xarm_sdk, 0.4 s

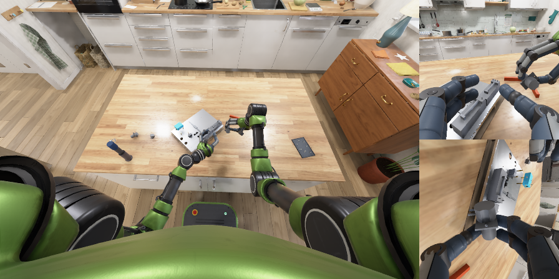R 614 -98 147, 23 71 -66, 15 65 75, 16, tips 0 -18 145, 12 15 146, -12 16 146. L 540 15 182, 97 -21 -14, -23 -97 -12, 29, tips 0 23 146, 12 -23 147, -12 -23 147. Base. Camera 100 2 876, 50 2 -87, 4 -100 0
right.set_servo_cartesian([614.5, -98.3, 146.6, 131.5, 2.1, 164.3])
right.set_gripper_position(111)
right.move_thumb(0.0, -18.1, 145.0)
right.move_index(11.5, 14.6, 146.3)
right.move_middle(-11.5, 16.1, 146.3)
left.set_servo_cartesian([539.5, 14.6, 182.3, -139.3, -79.4, -53.8])
left.set_gripper_position(194)
left.move_thumb(0.0, 23.3, 145.9)
left.move_index(11.5, -22.5, 146.8)
left.move_middle(-11.5, -22.6, 146.9)
base.move(0.0, 0.0, 0.0)

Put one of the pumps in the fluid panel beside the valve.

right.set_servo_cartesian([619.3, -26.6, 168.4, 121.8, -1.2, 156.7])
right.set_gripper_position(14)
right.move_thumb(0.0, -10.2, 142.5)
right.move_index(11.5, 6.8, 143.5)
right.move_middle(-11.5, 10.6, 144.5)
left.set_servo_cartesian([550.8, 12.2, 180.3, -139.1, -79.4, -53.9])
left.move_thumb(0.0, 23.4, 145.9)
left.move_index(11.5, -22.3, 146.8)
left.move_middle(-11.5, -22.4, 146.9)
